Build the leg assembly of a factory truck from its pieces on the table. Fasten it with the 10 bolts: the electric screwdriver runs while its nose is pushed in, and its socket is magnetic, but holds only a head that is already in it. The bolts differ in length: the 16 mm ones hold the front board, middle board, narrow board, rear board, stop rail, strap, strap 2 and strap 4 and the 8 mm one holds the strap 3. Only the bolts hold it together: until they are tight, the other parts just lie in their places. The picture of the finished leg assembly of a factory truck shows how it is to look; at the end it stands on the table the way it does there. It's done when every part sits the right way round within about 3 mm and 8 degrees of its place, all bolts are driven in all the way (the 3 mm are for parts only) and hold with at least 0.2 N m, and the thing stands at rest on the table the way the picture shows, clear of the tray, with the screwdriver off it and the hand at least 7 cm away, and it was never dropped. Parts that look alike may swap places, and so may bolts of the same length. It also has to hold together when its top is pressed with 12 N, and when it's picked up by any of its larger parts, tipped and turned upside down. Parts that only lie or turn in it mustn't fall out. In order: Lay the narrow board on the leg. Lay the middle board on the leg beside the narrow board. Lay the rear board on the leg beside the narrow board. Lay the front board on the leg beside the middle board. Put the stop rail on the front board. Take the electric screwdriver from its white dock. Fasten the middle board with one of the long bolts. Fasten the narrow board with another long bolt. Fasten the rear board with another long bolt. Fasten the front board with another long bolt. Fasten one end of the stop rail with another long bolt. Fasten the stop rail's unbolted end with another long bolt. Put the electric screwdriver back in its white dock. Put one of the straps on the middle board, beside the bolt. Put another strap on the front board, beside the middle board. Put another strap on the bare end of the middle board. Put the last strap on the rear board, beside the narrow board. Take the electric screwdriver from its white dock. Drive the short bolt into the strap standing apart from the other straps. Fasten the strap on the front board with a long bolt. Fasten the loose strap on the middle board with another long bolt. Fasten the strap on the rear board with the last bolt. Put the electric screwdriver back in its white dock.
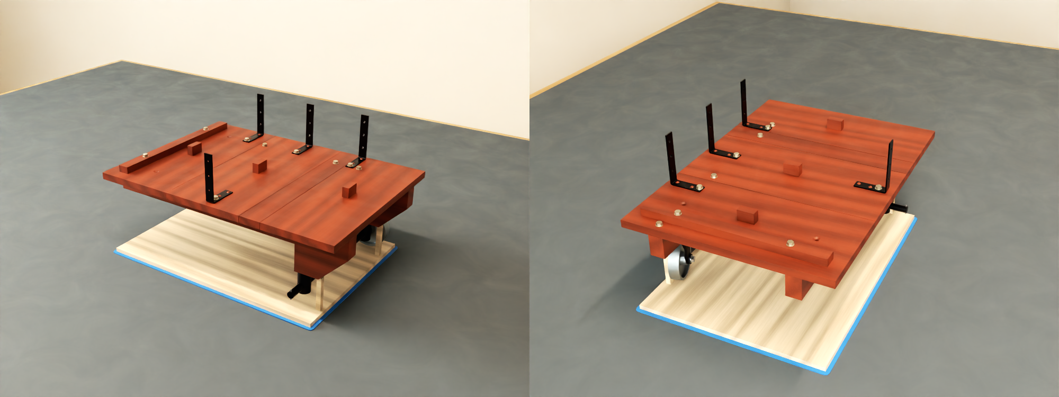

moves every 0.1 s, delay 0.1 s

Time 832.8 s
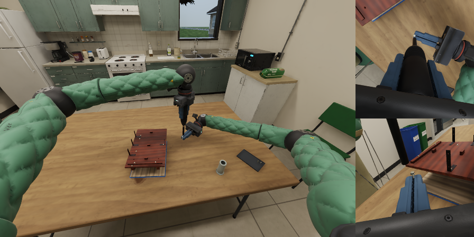C537 R503640385428512431431502572002e631601338 L504596385499600499566501575036e384553345

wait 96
L499498499
L497502500
L495507501
L495508500
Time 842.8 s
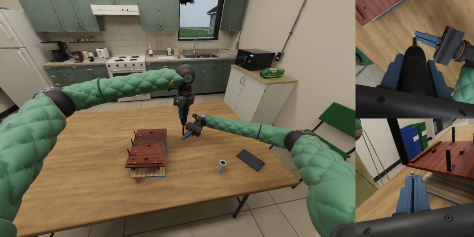C537 R503640385428512431431502572002e631601338 L503597385499600499566501575036e384555345

R499498499 L497506499
L499502499
L499500499
R500498498
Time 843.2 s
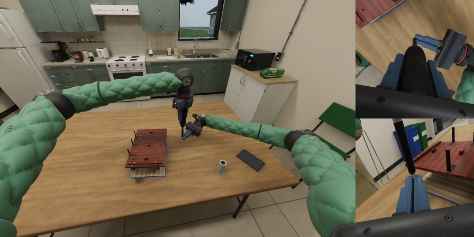C537 R503640385428512431431502572002e631601338 L503600386499600499566501575036e383556345

L498498497
L499498497
L500499498501500501500
hold
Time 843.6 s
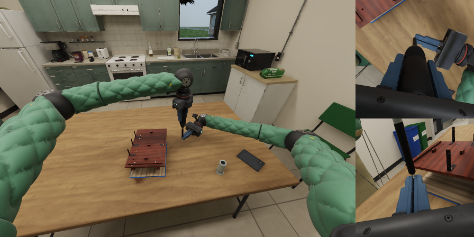C537 R503640385428513431431502572002e631600338 L503600385500600500566501575036e383556345

L500499500500503500500
L499498500500523500500
L499498499501545500500
L499498498501555500500
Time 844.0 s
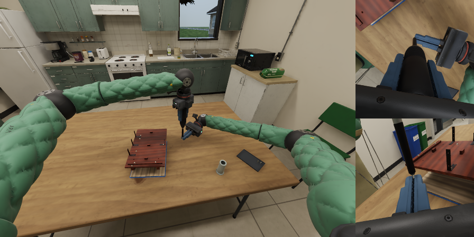C537 R503640385428513431431502572002e631600338 L503601385499600499581501559036e383556345

L499499499500557500500
L500498499500558500500
L500498499501559500500
L500497499501557500500
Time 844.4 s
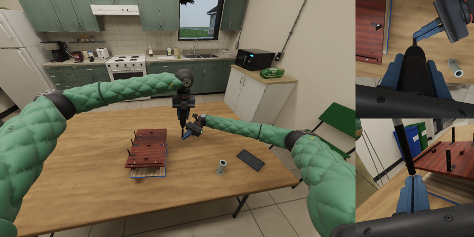C537 R503640385428512431431502572001e631600338 L503601385499600500598501481036e384556345

L500497499500558500500
L500497498501558500500
L500497498501552500500
L499497499501524500500
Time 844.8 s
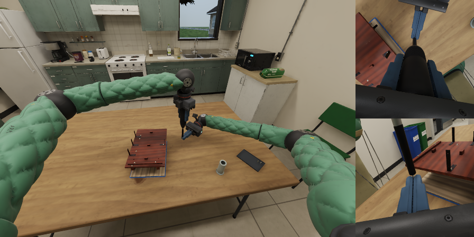C537 R503640385428512431431502572001e631600338 L503601385500600500552500414036e384556345

L499498499501493500500
L499498499501486500500
L499498499501493500500
L499498499
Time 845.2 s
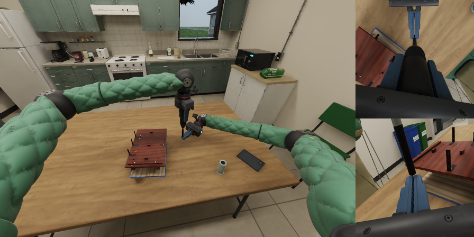C537 R503640385428512431431502572001e631600338 L503601385500600500551501414036e384556345

hold
hold
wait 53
R499498499500500500514
hold
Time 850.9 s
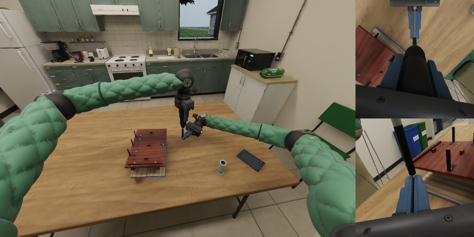C537 R503640385428512431431502572002e631600338 L503601385500600500552500414036e384556345

hold
hold
R500499499
R503500502e493500505
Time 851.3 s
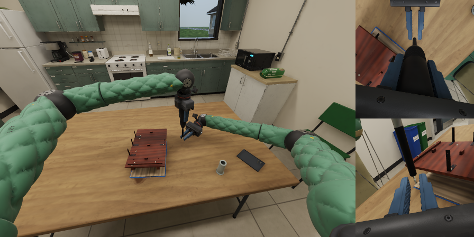C537 R503640385428512431431502572016e631600338 L503601385500600501552501414036e384556345

R508501507
R512502511498500496500 L499492499500499500500
R515503512496501491505 L499485498500498500500
R521503511494503484500 L494477497500492500500
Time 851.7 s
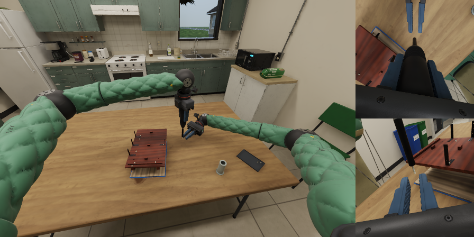C537 R508641389429514431432508573017e632598339 L503599385500600501553501415036e384555345

R527503510491505477500 L488472495500484500500
R532504506489506473500e510476502 L476471491500477500500
R534503503488508472500 L463476487500472500500
R536503499488509471500 L455484486500470500500
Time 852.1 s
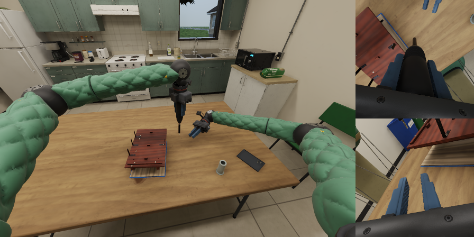C537 R520643392430529434447542574021e638587337 L494589382499600501576501435036e375550341

R537503497488510471500 L452490486500469500500
R538503496489512471500e516474492 L450496484500468500500
R538503494490513471500 L451499484500469500500
R538502493490514472500 L451501485500469500500
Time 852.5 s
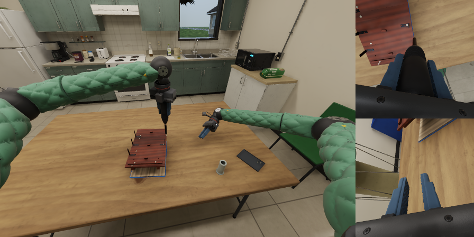C537 R537645391435546439483569570021e648577332 L474588377500600501597501475036e358550331

R538503492489515472500 L450504485500468500500
R537502491490517473500 L451506485500469500500
R537501491491518473505 L451508485500469500500
R537501490492519475500e515481485 L453510485499469500500
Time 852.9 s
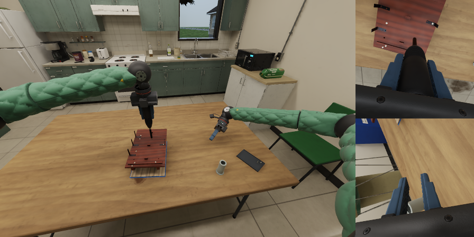C537 R553647388443562446529577557025e657568323 L454591371500600501598500520036e340552317

R537501490492519475497 L455513485499469501500
R538501490493521475500 L458519486500470501500
R537501490494522476500 L463525488500471500500e476512472
R537502490494523478500e513490482 L473528491500474500500
